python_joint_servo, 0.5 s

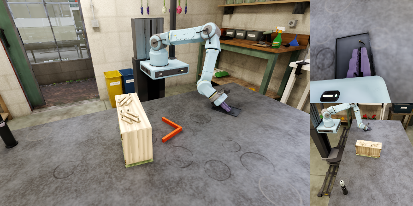R joints -29 74 -27 101 140 66 14, 682 152 18, 74 38 -55, 46 -89 0, 6. Torso joints 577. Base. Camera 1269 -565 521, -81 35 -48, 40 91 -2
arm.servo_j([-0.512, 1.289, -0.473, 1.766, 2.436, 1.156, 0.244])
arm.gripper.move(0.006)
torso.move(0.577)
base.move(0.000, 0.000, 0.000)

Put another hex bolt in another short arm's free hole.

arm.servo_j([-0.530, 1.110, -0.505, 1.864, 2.359, 1.086, 0.310])
arm.gripper.move(0.000)
torso.move(0.578)
